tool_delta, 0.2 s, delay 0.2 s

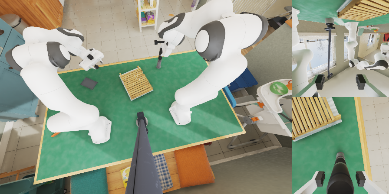R 141 672 705, -39 92 -3, -7 0 100, 60. L -398 656 543, 78 7 -62, 62 0 78, 60. Camera 887, 0 93 36, 100 0 0

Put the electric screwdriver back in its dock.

R500500495500500500502 L500500500500500500500
